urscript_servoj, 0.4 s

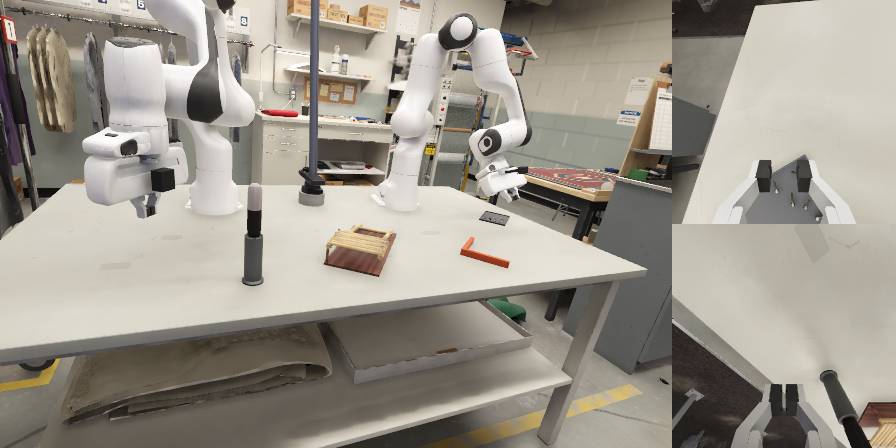R joints -30 12 14 129 -4 39 -66, 577 -506 171, 0 1 -100, -80 60 1, 3. L joints -37 4 -19 156 123 31 12, 308 685 108, 66 23 -71, 17 -97 -16, 22. Camera 1293 -425 406, -87 36 -33, 35 93 10
servoj([-0.5177, 0.2164, 0.2405, 2.2530, -0.0745, 0.6831, -1.1540]) # right
rq_move(246) # right
servoj([-0.6538, 0.0766, -0.3238, 2.7183, 2.1553, 0.5477, 0.2067]) # left
rq_move(186) # left

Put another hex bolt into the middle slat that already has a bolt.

servoj([-0.5152, 0.2164, 0.2393, 2.2527, -0.0814, 0.6837, -1.1496]) # right
rq_move(235) # right
servoj([-0.7166, 0.2844, -0.3647, 2.6894, 2.4102, 0.6934, 0.2561]) # left
